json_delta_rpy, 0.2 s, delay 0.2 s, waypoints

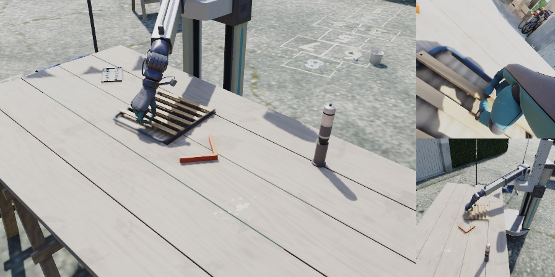R 723 490 20, -10 2 -99, 99 11 -10, 0, tips 18 34 104, 19 61 104, 7 32 71, -8 29 65, -17 31 58. Base. Camera 1544 1567 853, -61 -56 -56, -69 73 1

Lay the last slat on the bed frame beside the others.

{"arm": {"position": {"x": 1.1, "y": -0.3, "z": -1.6}, "thumb": {"thumb_x": 0.3, "thumb_y": 4.2, "thumb_z": -2.6}, "index": {"index_x": 0.9, "index_y": -5.5, "index_z": -2.9}, "middle": {"middle_x": -0.1, "middle_y": 0.3, "middle_z": 0.7}, "ring": {"ring_x": -0.4, "ring_y": -0.6, "ring_z": -0.7}, "little": {"little_x": 0.5, "little_y": 0.0, "little_z": 0.6}}, "base": {"forward": 0.0, "left": -0.2, "turn_left": 0.0}}
